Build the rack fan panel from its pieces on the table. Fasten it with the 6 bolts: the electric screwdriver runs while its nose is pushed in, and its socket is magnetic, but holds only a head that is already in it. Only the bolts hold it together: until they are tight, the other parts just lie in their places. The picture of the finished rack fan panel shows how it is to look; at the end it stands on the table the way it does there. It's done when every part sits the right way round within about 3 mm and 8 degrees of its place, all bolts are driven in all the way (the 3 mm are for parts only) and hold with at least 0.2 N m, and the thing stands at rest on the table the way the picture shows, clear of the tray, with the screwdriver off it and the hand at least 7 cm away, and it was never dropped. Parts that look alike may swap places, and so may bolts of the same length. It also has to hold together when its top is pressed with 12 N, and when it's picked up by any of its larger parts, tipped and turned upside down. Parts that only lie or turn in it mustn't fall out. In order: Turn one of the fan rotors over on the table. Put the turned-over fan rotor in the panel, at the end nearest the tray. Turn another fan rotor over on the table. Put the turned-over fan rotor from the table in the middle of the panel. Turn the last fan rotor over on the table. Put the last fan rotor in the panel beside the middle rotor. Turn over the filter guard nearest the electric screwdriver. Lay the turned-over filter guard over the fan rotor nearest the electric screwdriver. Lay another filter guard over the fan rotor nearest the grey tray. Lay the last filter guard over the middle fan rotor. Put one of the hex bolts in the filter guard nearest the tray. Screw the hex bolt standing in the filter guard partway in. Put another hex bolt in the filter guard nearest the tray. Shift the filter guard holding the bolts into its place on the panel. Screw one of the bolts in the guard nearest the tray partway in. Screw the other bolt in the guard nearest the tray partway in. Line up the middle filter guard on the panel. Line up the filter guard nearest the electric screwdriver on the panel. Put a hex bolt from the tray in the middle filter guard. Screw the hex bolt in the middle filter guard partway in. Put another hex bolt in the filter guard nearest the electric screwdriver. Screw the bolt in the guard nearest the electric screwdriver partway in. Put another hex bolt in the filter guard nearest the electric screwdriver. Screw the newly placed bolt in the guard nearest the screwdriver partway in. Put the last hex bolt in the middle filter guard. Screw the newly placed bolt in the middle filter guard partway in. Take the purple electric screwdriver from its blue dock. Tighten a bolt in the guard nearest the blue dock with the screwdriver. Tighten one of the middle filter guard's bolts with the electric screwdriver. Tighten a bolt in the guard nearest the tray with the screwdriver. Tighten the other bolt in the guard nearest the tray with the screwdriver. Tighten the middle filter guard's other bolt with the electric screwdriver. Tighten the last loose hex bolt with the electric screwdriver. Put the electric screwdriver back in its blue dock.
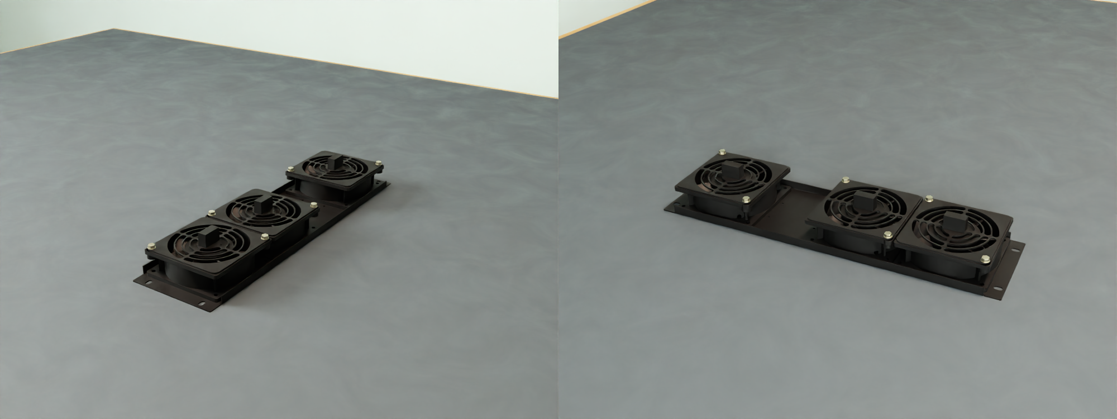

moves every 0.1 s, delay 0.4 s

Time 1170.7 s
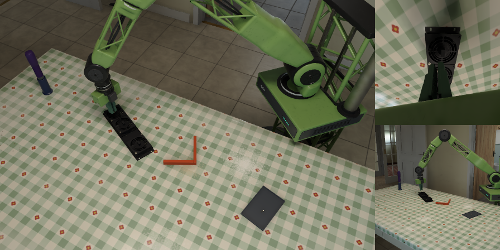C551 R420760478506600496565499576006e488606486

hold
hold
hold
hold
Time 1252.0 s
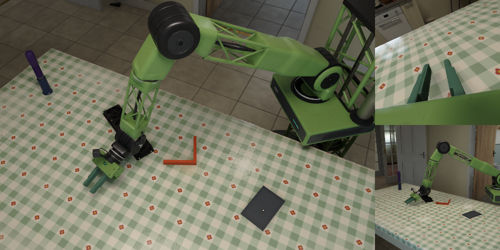C551 R410763384437539433428504570031e493634442

B453537487
B450539487
B447541486
B444541486
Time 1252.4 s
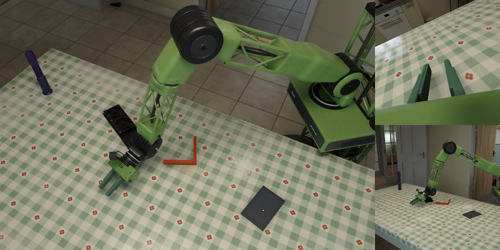C551 R425763382435539435431504572031e510634437

B443542485
B441543485
B439542485
B438542485
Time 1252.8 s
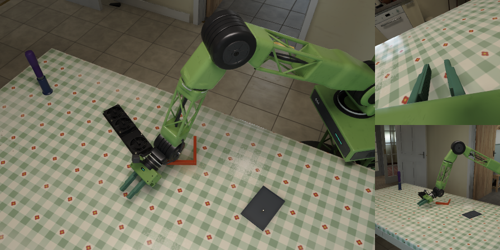C551 R442763379432539437433504574031e532634431

B438542484
B437541484
B437539485
B438538485
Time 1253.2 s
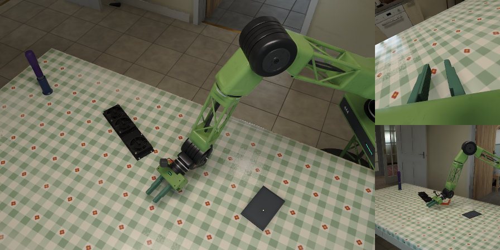C551 R469763376429538441437504577031e558634424

B439537485
B439536485
B440534486
B443532487
